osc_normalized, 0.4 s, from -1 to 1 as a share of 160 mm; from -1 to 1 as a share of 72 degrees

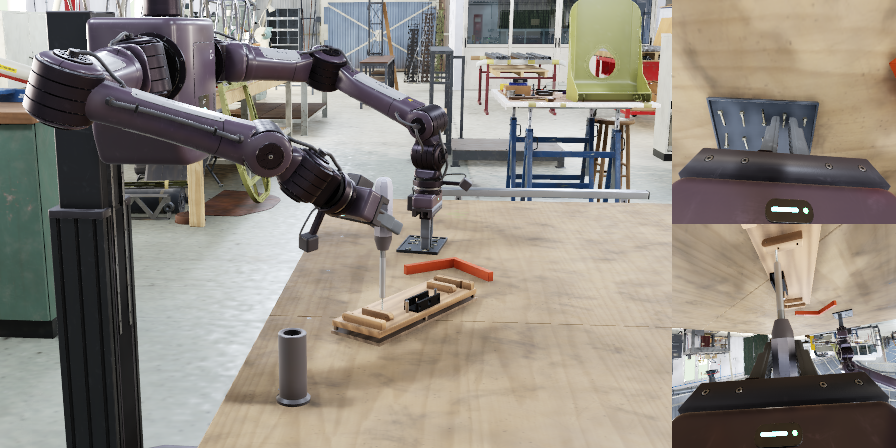R 501 -268 947, 56 66 -50, -76 65 0, 29. L 571 297 775, -1 0 -100, -22 -98 0, 13. Base. Camera 560 -1653 1265, -10 97 -22, 99 10 0

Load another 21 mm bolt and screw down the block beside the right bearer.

[0.000, -0.002, -0.024, 0.000, 0.000, 0.000, 1.00, -0.002, 0.001, -0.004, 0.001, 0.001, -0.002, 0.92, 0.000, 0.000, 0.000]
